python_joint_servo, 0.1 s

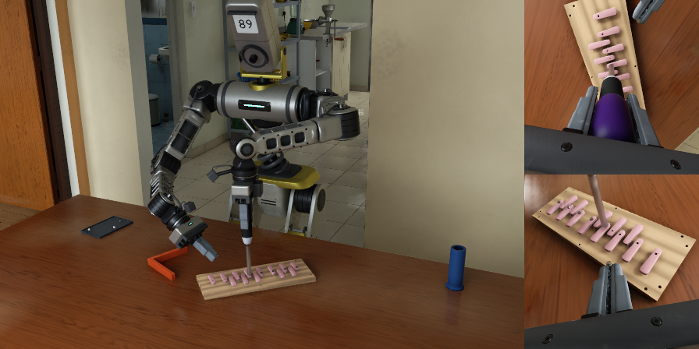R joints 46 9 -49 60 -95 61 -69, 520 69 58, 2 80 -60, 100 0 4, 2. L joints 96 34 -100 81 -84 84 -29, 519 181 183, 0 1 -100, -97 -26 0, 34. Torso joints 402. Base. Camera 1817 891 829, -84 -43 -33, -45 89 -2
right.servo_j([0.806, 0.150, -0.861, 1.041, -1.651, 1.070, -1.208])
right.gripper.move(0.002)
left.servo_j([1.673, 0.593, -1.750, 1.407, -1.470, 1.474, -0.508])
left.gripper.move(0.034)
torso.move(0.402)
base.move(0.000, 0.000, 0.000)

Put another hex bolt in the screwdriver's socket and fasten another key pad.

right.servo_j([0.810, 0.063, -0.856, 0.906, -1.631, 1.028, -1.256])
right.gripper.move(0.004)
left.servo_j([1.659, 0.595, -1.756, 1.408, -1.478, 1.456, -0.510])
left.gripper.move(0.024)
